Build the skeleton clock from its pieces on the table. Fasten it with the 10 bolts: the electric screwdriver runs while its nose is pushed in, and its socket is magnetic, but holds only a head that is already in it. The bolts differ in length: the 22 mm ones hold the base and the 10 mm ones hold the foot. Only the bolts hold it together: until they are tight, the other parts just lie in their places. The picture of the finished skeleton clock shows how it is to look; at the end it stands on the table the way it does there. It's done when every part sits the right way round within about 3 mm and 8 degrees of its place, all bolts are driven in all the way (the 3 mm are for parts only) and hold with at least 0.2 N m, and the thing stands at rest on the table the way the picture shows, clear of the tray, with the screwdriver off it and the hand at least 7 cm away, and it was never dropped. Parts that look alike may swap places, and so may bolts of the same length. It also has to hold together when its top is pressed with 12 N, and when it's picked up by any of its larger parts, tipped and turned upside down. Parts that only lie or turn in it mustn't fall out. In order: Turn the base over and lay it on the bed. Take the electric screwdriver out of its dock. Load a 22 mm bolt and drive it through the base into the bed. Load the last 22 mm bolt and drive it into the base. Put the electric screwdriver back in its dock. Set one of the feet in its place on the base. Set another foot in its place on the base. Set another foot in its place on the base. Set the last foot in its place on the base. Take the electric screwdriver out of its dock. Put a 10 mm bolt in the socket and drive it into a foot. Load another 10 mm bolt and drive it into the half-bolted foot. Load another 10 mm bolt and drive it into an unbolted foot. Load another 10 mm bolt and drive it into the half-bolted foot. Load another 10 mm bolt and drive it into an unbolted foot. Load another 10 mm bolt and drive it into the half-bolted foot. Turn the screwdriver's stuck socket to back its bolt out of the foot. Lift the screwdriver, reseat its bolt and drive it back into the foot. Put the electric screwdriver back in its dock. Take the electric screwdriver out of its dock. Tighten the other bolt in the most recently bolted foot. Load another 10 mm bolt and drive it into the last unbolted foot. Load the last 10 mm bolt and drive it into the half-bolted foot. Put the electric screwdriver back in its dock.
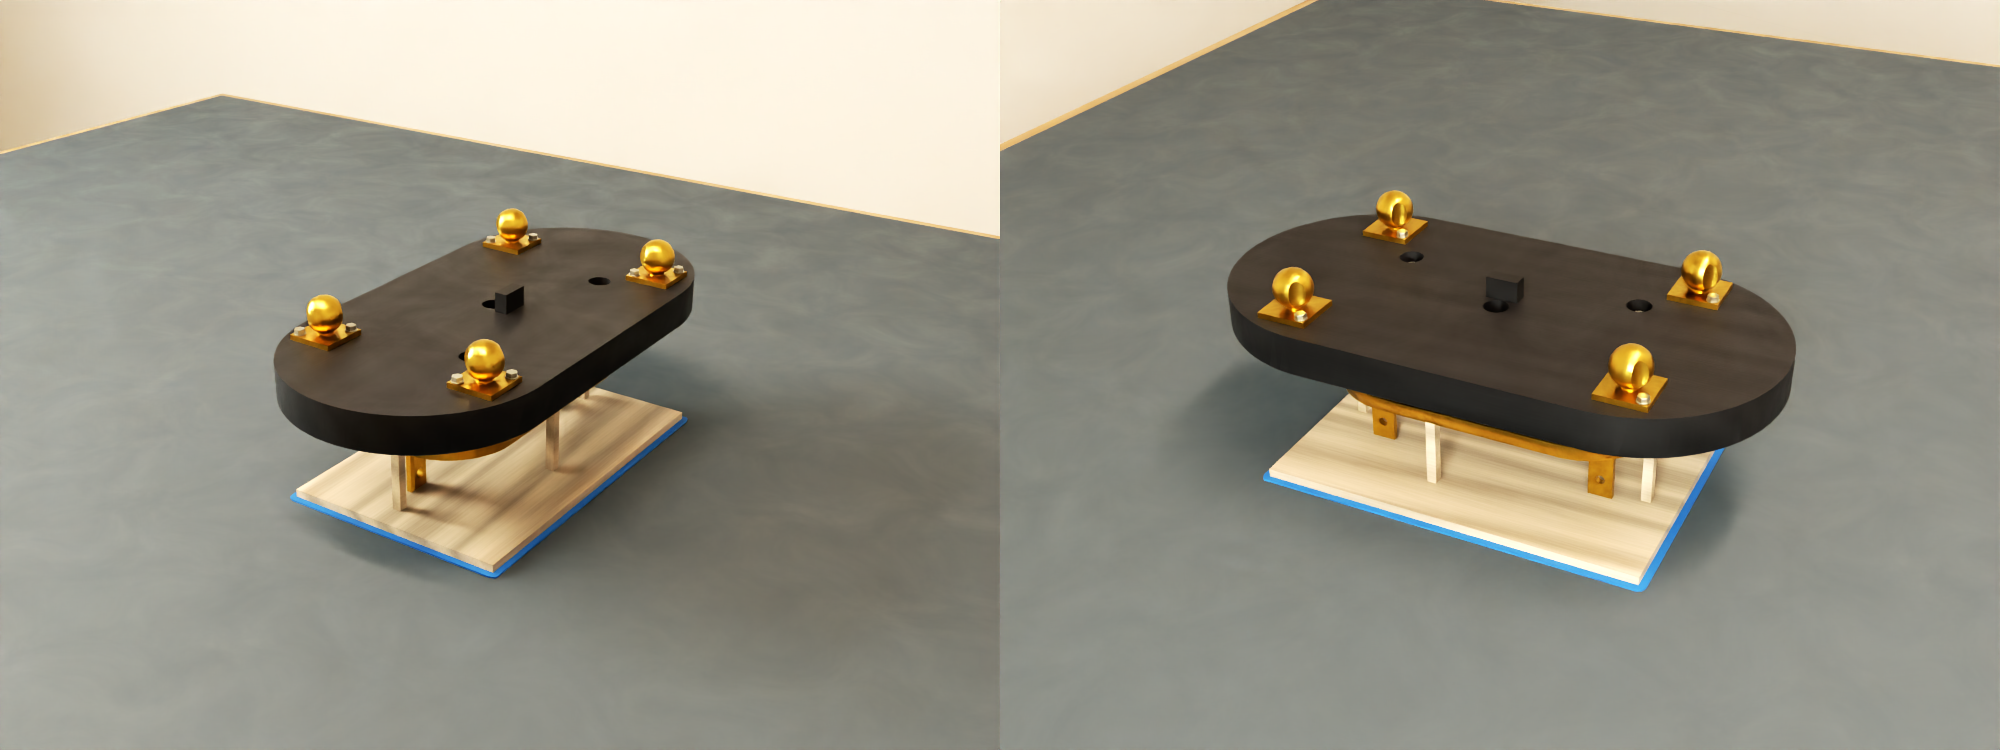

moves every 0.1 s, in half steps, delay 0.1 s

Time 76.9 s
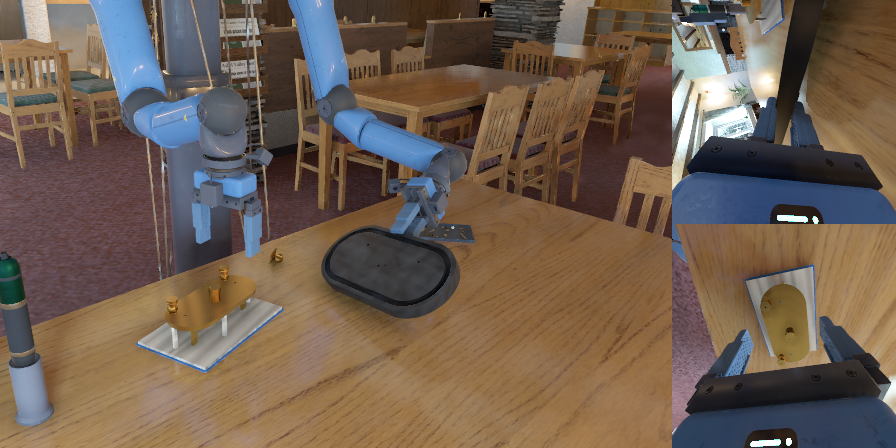C523 R458607490500600500587500451094e411564553 L535614521448543426546587518023e505570614

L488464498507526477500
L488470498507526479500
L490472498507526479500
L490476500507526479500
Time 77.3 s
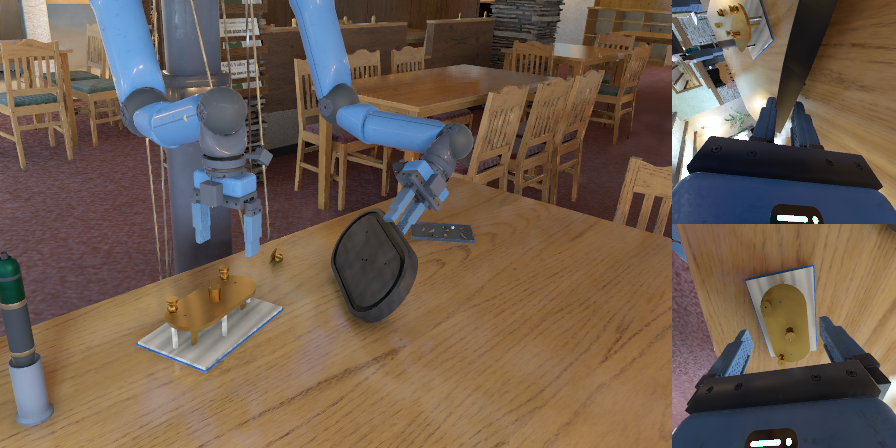C523 R458607490500600500587500451094e411564553 L532607520444558441565575513024e507569610

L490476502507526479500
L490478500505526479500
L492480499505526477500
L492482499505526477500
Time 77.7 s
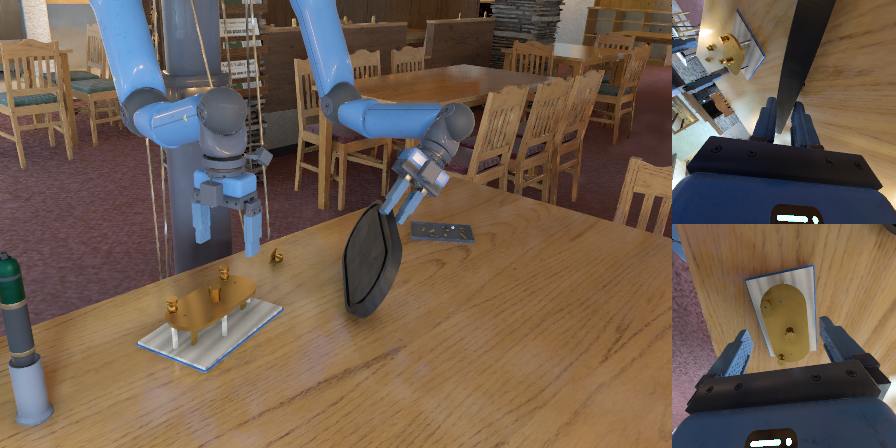C523 R458607490500600500587500451094e411564553 L530603520446571456579561502024e508567605

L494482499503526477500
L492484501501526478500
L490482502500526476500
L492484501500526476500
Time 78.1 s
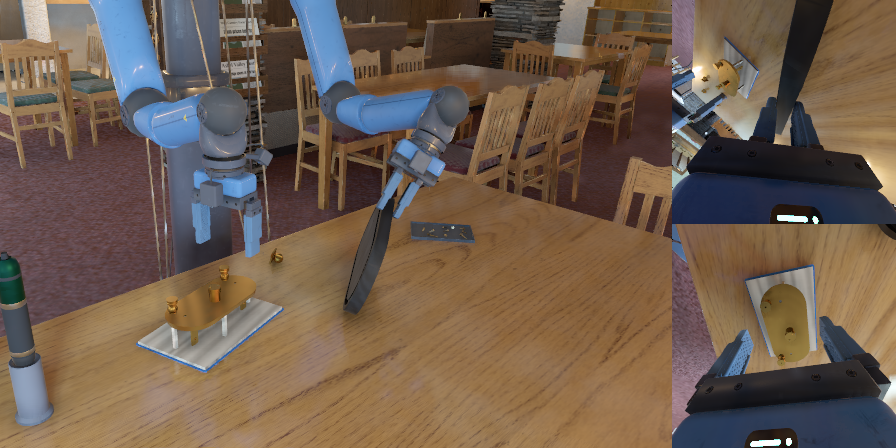C523 R458607490500600500587500451094e411564553 L529601519453582467588545486023e508566601

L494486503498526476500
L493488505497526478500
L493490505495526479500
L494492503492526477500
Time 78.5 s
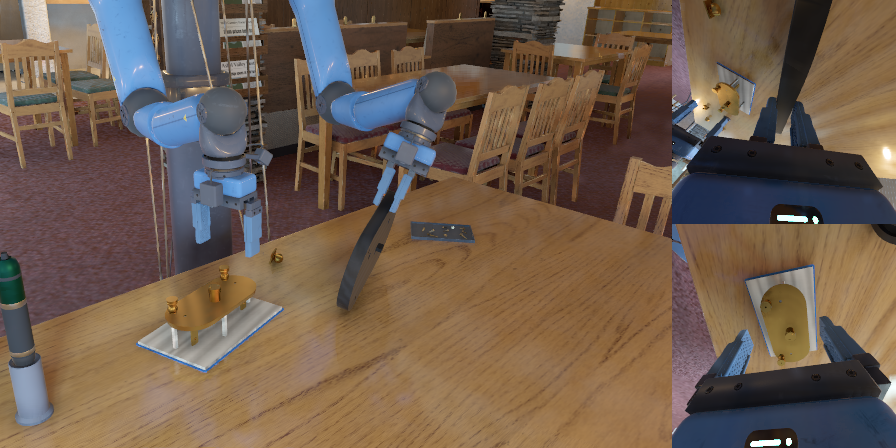C523 R458607490500600500587500451094e411564553 L527599520463589474591528468023e505566599

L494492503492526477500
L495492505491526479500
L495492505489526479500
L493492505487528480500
